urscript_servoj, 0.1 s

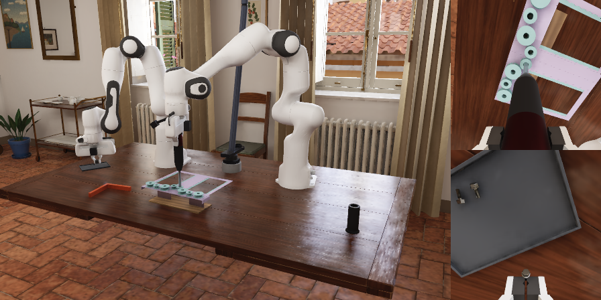R joints -66 13 13 159 -12 11 -73, 293 -642 48, -2 4 -100, -50 86 4, 2. L joints 18 5 20 121 -2 54 -33, 501 19 274, 0 0 -100, -95 -30 0, 37. Camera 1797 916 669, -85 -45 -27, -46 89 -1
servoj([-1.1590, 0.2232, 0.2187, 2.7733, -0.2072, 0.1945, -1.2679]) # right
rq_move(249) # right
servoj([0.3220, 0.0954, 0.3414, 2.1140, -0.0366, 0.9369, -0.5742]) # left
rq_move(136) # left

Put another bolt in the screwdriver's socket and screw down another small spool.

servoj([-1.1157, 0.1617, 0.3160, 2.7841, -0.0627, 0.3137, -1.1362]) # right
rq_move(255) # right
servoj([0.3222, 0.0951, 0.3417, 2.1236, -0.0364, 0.9239, -0.5734]) # left
rq_move(168) # left
